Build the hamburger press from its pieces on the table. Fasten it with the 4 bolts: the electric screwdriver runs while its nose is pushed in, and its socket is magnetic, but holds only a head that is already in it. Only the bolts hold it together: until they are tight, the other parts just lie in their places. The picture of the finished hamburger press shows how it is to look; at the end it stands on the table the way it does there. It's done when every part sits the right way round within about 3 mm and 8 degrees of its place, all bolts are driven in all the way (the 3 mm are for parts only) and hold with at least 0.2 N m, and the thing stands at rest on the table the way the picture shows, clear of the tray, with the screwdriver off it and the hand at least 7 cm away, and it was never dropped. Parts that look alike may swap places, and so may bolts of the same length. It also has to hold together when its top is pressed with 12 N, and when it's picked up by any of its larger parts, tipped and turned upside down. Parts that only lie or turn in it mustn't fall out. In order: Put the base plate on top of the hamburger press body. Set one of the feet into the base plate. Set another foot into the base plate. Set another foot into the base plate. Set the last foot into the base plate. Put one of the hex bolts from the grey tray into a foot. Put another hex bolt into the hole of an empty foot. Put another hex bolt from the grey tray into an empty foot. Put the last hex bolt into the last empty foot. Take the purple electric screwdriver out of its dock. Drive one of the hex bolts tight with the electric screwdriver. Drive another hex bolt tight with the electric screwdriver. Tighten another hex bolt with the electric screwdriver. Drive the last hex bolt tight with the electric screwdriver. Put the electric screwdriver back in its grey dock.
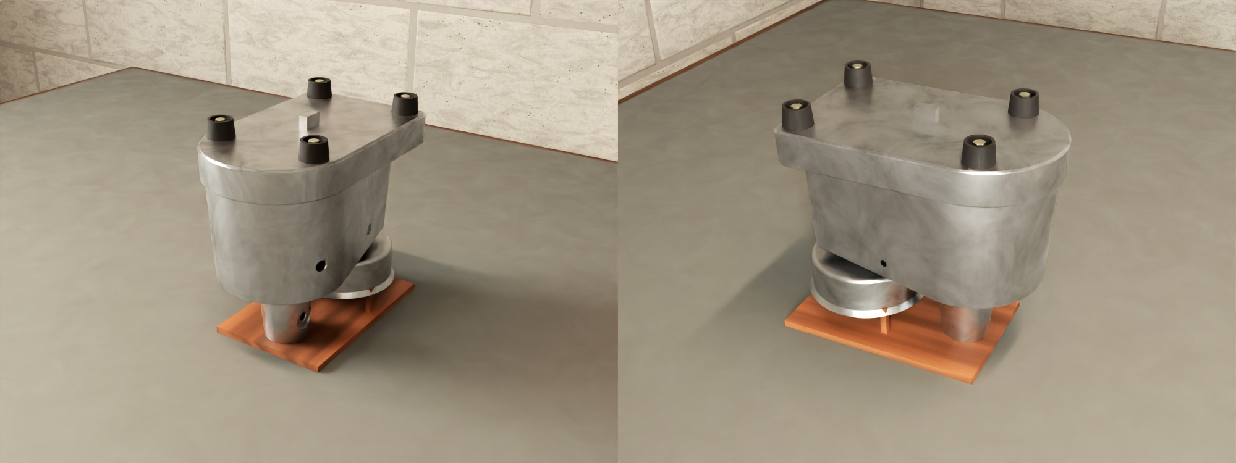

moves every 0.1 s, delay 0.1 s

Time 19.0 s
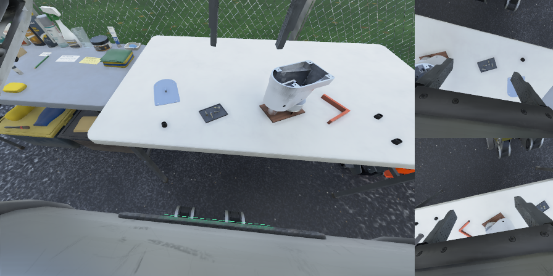C556 R583526282500600500400500508110e620488222 L519530323500600500400500508110e451497310 E505557

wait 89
E493493
E475474
E456454
E451449
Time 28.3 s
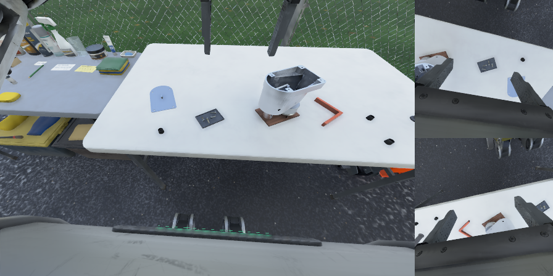C553 R580527285500600500400500503110e621489228 L514531323500600500400500503110e447498306 E502554

E465464
hold
hold
hold
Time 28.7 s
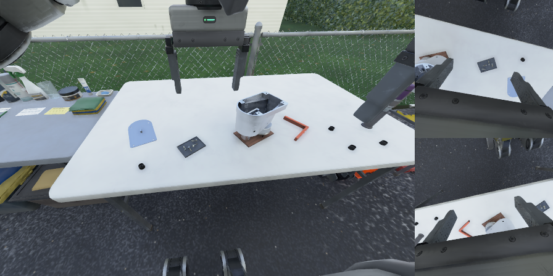C544 R572530294500600500401500488110e620491243 L500533322500600500401500488110e437501296 E493545

hold
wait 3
R500502500 L500502500
R500507500e500507500 L500507500
R500514500e500515500 L500514500e500515500
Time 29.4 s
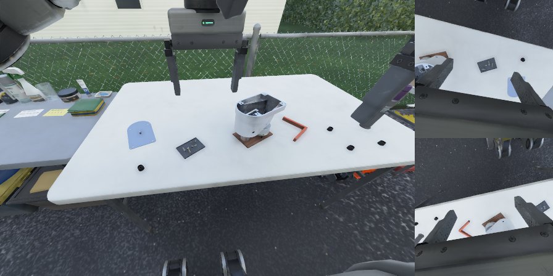C544 R572530294500600500401500488110e620491244 L500534322500600500401500487110e437501295 E493545

R500518500e499519500 L500518500e500519500
R500516500 L500516500
R500509500e500509500 L500509500
hold
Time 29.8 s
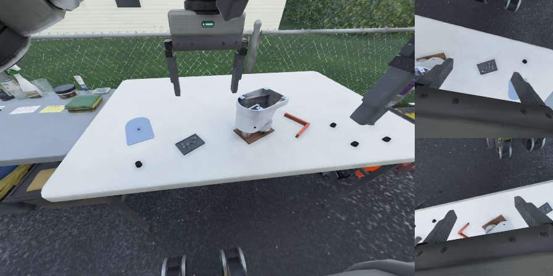C544 R572531294500600500401500488110e621492244 L500535322500600500401500487110e437502295 E493545

hold
R500499500
hold
hold
L500500500 B500500499
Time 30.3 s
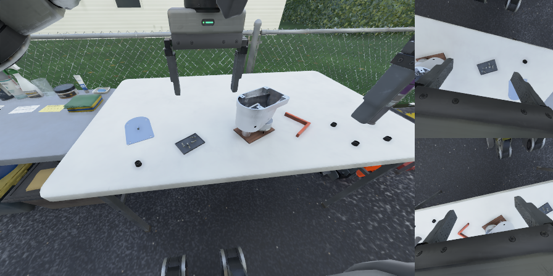C544 R572530294500600500401500488110e620492244 L500534322500600500401500487110e437501295 E493545

R501500499 L502500500 B500500494
R504500496500502500500 L505500500500502500500 B501500485
R508500493500503500500 L510500500500503500500 B501500475
R509500491500503500500 L513500500500503500500 B501500467
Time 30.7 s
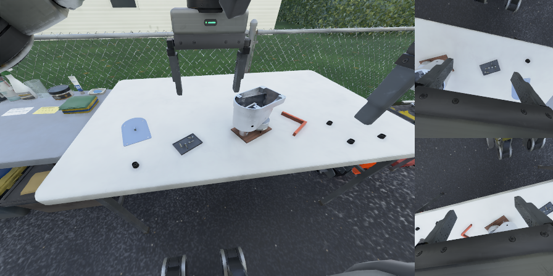C544 R573530293500600500401500489110e621493244 L502534322500600500401500489110e437501295 E493545

R509501490500504500500 L514500499500504500500 B501500459
R509500490500504500500 L513500499500504500500 B502500451
R509500491500503500500 L513500500500504500500 B502500444
R508500492500503500500 L512500500501503500500 B502500438
